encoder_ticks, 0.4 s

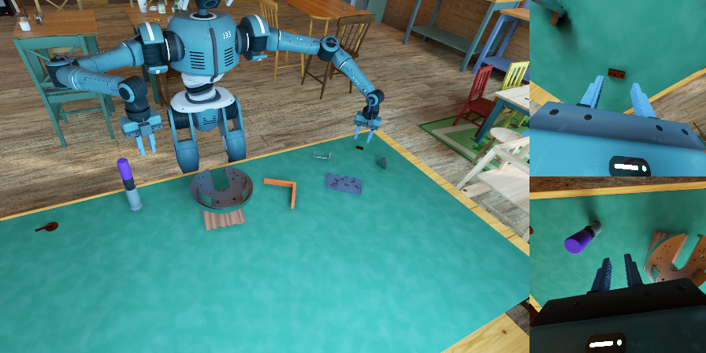R joints 89 67 -84 107 -89 95 30, 430 -333 252, 0 0 -100, -17 99 0, 24. L joints 82 67 -118 52 -69 62 -73, 425 619 57, -1 0 -100, -80 -60 1, 49. Torso joints 416. Base. Camera 1315 -380 876, -66 36 -66, 44 90 6
3065,2816,1094,3266,1040,3131,2388,24,2986,2814,703,2635,1264,2748,1214,49,416,0,0,2048

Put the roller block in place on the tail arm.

3065,2816,1094,3265,1041,3132,2388,24,2897,2761,725,2552,1321,2706,1162,46,416,0,0,2048
